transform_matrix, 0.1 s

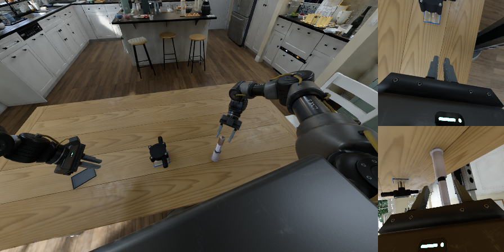R 420 -344 901, -50 60 -63, -77 -64 0, 60. L 457 272 969, -8 -49 -87, -99 15 0, 14. Base. Camera 121 -26 1497, 59 -22 -78, -35 -94 0
right matrix: 0.402 -0.769 -0.497 0.420 -0.485 -0.640 0.596 -0.344 -0.776 0.002 -0.631 0.901; gripper: 0.060
left matrix: -0.129 -0.989 -0.075 0.457 -0.859 0.149 -0.489 0.272 0.495 0.001 -0.869 0.969; gripper: 0.014
base: 0.000 0.000 0.000

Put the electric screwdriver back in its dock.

done
